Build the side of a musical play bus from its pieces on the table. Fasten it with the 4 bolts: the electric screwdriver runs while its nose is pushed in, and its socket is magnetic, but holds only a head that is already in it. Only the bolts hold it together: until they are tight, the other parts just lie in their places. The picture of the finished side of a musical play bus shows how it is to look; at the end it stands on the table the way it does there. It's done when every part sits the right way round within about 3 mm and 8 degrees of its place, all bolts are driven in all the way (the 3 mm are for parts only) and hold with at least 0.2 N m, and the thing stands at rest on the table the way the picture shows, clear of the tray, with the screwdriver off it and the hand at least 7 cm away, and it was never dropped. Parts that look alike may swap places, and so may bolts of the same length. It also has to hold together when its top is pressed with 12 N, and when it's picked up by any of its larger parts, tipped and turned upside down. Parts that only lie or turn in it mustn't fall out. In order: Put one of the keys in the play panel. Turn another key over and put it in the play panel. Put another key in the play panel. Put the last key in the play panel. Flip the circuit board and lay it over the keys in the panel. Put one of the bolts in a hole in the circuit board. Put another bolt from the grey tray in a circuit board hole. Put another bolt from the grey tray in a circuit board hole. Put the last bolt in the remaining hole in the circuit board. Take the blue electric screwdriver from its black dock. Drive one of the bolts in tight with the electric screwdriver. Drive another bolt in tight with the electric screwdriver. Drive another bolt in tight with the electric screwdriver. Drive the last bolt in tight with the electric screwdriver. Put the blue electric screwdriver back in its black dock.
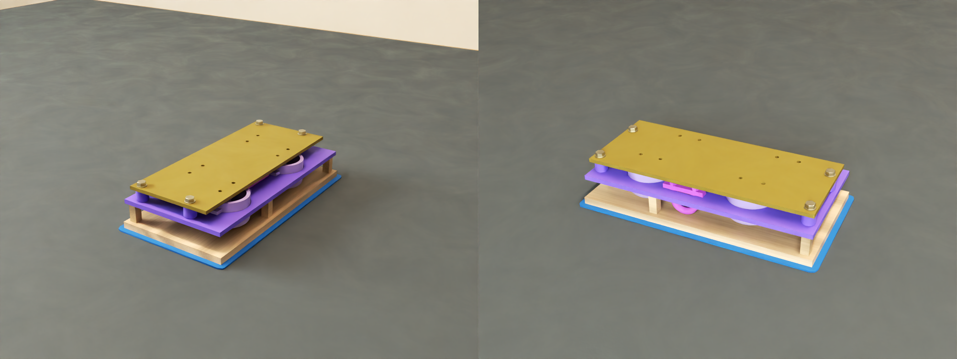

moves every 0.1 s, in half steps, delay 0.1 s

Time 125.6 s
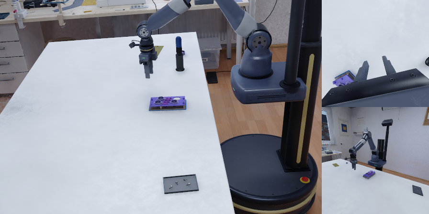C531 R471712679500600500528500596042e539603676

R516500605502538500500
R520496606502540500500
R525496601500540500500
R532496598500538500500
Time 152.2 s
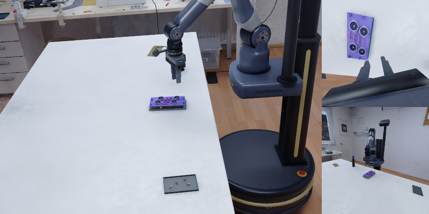C531 R503706648500600500460500592034e561590671

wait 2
R498500508500504500540
R493502519500508500540
R485504536500518500540
R477506554500528500500
R468506573500538500500
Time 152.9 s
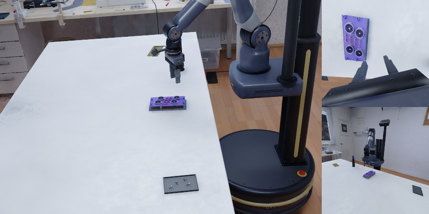C531 R501707652500600500467500594054e560590673

R463506588500546500500
R460508597500548500500
R461508596500548500500
R463508596500548500500
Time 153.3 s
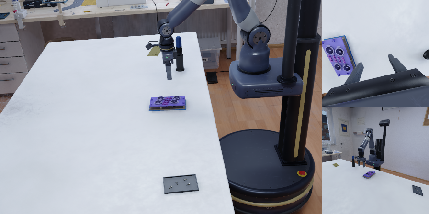C531 R495708667500600500494500600075e554592679

R466508601502546500500
R467508603502546500500
R470508600500546500500
R472508600500546500500
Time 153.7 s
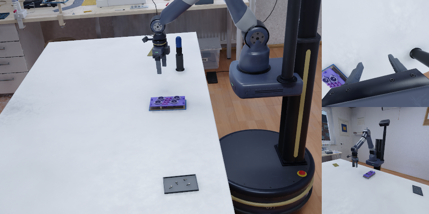C531 R487710689501600500529500596075e548596689

R474508599502546500500
R478510600502544500500
R480510600500542500500
R481510606500544500500
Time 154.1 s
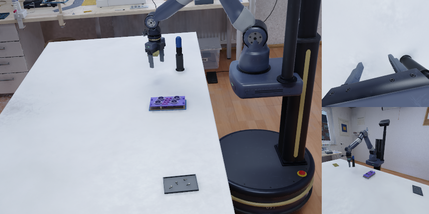C531 R480713713501600500563500577075e543600699

R485512607502544500500
R489510608502544500500
R491506607500542500500
R493506609500542500500
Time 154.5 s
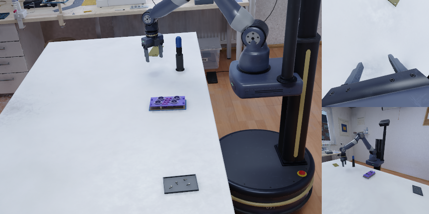C531 R476715734501600499583500556075e539607711

R493510605502542500500
R496510604502544500500
R498506602502542500500
R502506603500542500500
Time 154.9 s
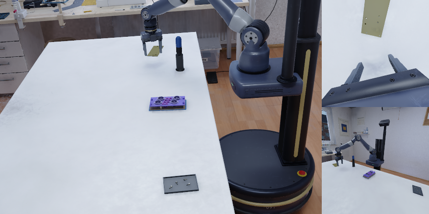C531 R474717760501600499598499522075e537616723

R507506602500542500500
R508506596502538500500
R508506586502534500500
R509506568502528500500
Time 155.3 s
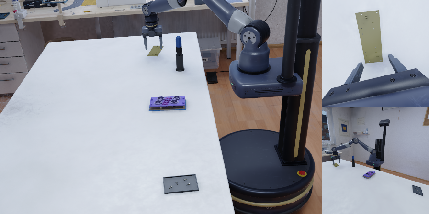C531 R475719780501600499600499494075e536627735

R508502545500518500500
R507500524500510500500
R504500509
hold
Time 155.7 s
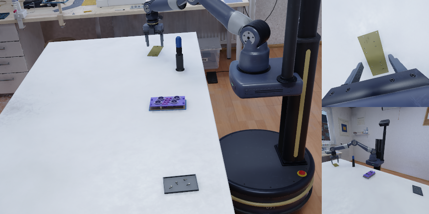C531 R477720793501600498597499475075e536634741

hold
hold
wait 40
R502502499
R500516498501500502500
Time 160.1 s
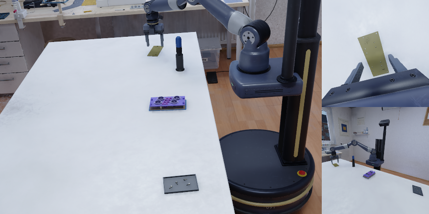C531 R477720793501600499597499475075e536634741

R500528500
R500530500504500501500
R500528500
R500522498
